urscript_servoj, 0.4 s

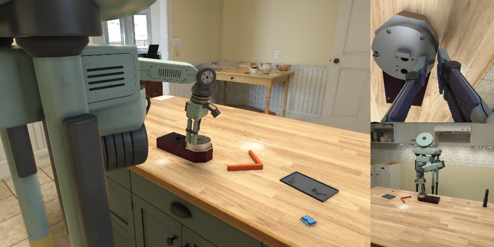R joints -72 107 94 106 81 90 45, 676 194 859, -5 16 -99, -98 -21 2, 15. Torso joints 620. Base. Camera -3 -406 1222, 69 65 -32, 68 -73 -1
servoj([-1.2528, 1.8619, 1.6321, 1.8431, 1.4137, 1.5694, 0.7835])
rq_move(222)
set_torso([0.620])
set_base([0.000, 0.000, 0.0000])

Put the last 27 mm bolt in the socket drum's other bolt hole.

servoj([-1.2126, 1.9009, 1.6038, 1.8353, 1.3753, 1.6054, 0.7324])
rq_move(169)
